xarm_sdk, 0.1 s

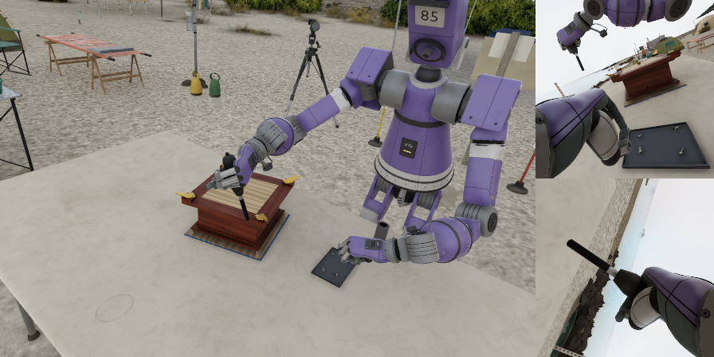R 718 -263 317, 75 -56 -37, 61 79 5, 0, tips 12 50 118, 20 32 117, 7 41 73, -10 38 70. L 449 18 80, -7 -42 -91, -42 84 -35, 0, tips 18 -39 106, 19 -52 108, 6 -44 68, -10 -41 61. Base. Camera 1226 279 763, -70 -51 -49, -62 78 7
right.set_servo_cartesian([718.0, -263.0, 317.1, 173.0, 68.4, 135.8])
right.set_gripper_position(0)
right.move_thumb(11.8, 50.4, 117.8)
right.move_index(20.3, 32.0, 116.8)
right.move_middle(6.8, 40.7, 73.1)
right.move_ring(-9.8, 38.3, 70.3)
left.set_servo_cartesian([448.7, 17.6, 79.8, -158.8, -13.3, -158.7])
left.set_gripper_position(0)
left.move_thumb(17.5, -39.0, 106.3)
left.move_index(19.1, -51.7, 107.8)
left.move_middle(6.4, -43.8, 68.2)
left.move_ring(-10.0, -41.1, 60.7)
base.move(0.0, 0.0, 0.0)

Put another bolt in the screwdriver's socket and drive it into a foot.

right.set_servo_cartesian([712.1, -224.9, 312.4, 168.5, 64.4, 135.3])
right.move_thumb(28.5, 69.7, 106.3)
right.move_index(22.3, 23.9, 111.8)
right.move_middle(6.9, 41.0, 70.1)
right.move_ring(-9.8, 39.2, 64.9)
left.set_servo_cartesian([469.1, 33.1, 93.9, -154.6, -20.5, -145.3])
left.move_thumb(17.7, -40.2, 105.0)
left.move_index(19.1, -49.8, 106.6)
left.move_middle(6.3, -43.8, 68.5)
left.move_ring(-10.0, -41.2, 60.8)
base.move(-0.1, -0.1, 0.0)
